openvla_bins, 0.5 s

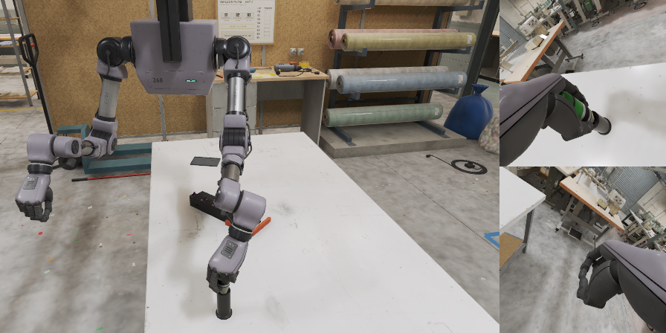R -614 159 1045, -2 89 45, -2 45 -89, 0, tips 15 41 108, 21 50 110, 5 43 70, -11 41 62, -27 38 56. L -75 310 948, -1 85 53, 60 -42 69, 27, tips 14 -25 124, 22 -67 125, 5 -68 125, -12 -43 56, -28 -40 51. Base. Camera 831, 2 -89 -45

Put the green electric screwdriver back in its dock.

128 128 128 128 128 128 1 128 128 128 128 128 128 128 128 128 128 128 128 128 128 128 128 132 130 128 128 128 33 128 127 127 128 128 128 128 128 128 128 128 128 128 128 128 128 128 128
